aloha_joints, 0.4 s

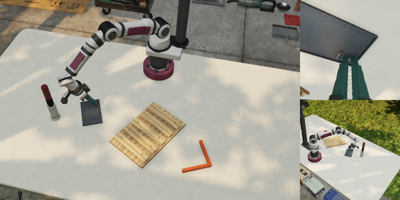R joints 41 64 66 -25 90 157, 318 -268 20, -30 29 -91, -70 -71 1, 6. Camera 1216 227 1241, -62 -14 -77, -23 97 1
[0.712, 1.114, 1.146, -0.444, 1.571, 2.734, 0.08]

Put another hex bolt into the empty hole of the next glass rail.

[0.696, 0.944, 1.374, -0.319, 1.385, 2.647, 0.01]
